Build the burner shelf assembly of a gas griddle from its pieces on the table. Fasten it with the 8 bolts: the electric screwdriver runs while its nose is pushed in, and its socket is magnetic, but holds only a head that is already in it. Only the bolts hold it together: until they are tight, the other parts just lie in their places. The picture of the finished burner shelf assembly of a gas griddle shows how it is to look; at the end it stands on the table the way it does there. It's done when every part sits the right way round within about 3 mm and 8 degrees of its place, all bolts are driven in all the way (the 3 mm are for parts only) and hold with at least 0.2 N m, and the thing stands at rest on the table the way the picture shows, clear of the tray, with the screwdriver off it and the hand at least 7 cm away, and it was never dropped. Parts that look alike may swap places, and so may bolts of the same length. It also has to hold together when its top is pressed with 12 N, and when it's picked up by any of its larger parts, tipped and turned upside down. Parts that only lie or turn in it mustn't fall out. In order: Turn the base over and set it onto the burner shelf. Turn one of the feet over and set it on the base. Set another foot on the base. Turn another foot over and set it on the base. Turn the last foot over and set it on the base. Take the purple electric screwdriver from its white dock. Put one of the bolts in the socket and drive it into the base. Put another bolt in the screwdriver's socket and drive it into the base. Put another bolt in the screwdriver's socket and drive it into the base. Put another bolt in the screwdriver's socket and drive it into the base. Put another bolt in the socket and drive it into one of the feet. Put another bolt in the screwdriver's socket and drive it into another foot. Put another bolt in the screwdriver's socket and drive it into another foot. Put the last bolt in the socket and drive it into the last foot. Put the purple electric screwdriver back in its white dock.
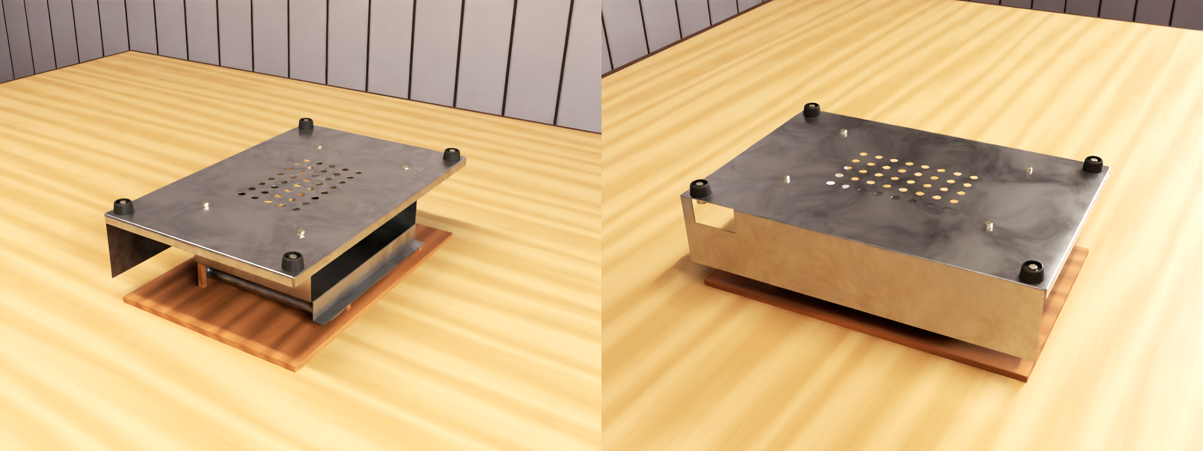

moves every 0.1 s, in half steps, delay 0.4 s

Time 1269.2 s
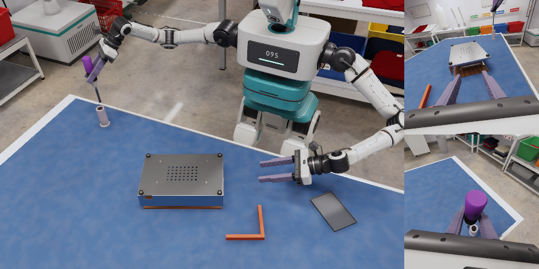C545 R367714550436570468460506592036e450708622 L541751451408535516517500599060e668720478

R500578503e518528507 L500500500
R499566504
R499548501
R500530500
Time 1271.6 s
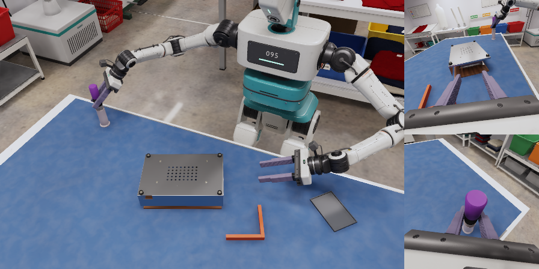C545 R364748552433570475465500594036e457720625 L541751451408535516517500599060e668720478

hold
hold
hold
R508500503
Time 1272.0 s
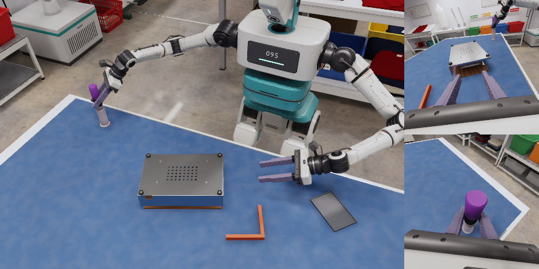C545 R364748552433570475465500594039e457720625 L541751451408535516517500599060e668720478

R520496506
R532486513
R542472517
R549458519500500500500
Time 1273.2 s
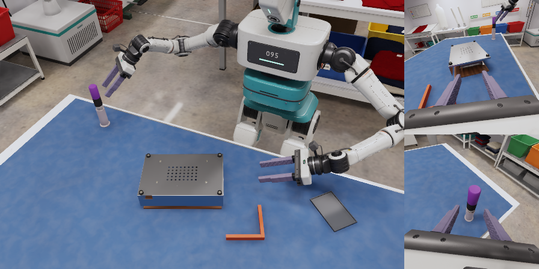C545 R380733558433569474465500593070e463724630 L541751451408535516517500599060e668720478

hold
hold
hold
hold
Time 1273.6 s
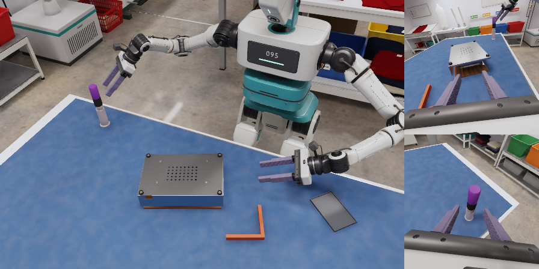C545 R381733558433570475465500594070e463724630 L541751451408535516517500599060e668720478

hold
hold
hold
hold
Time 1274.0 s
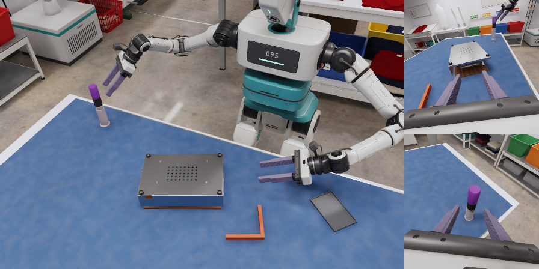C545 R381733558433570475465500594070e463724630 L541751451408535516517500599060e668720478

done
